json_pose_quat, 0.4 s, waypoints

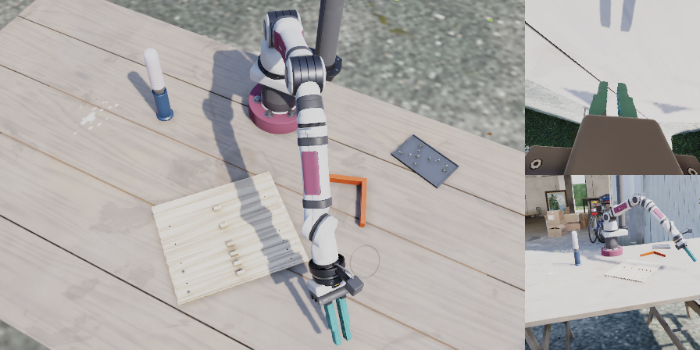R 525 397 67, 43 47 -77, -80 59 -9, 12. Camera 862 392 1091, -49 -25 -83, -46 89 0
{"arm": {"position": [0.525, 0.397, 0.067], "rotation": [0.318, -0.437, 0.834, 0.114], "gripper": 0.012}}

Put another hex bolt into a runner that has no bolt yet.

{"arm": {"position": [0.450, 0.452, 0.066], "rotation": [0.259, -0.515, 0.810, 0.110]}}
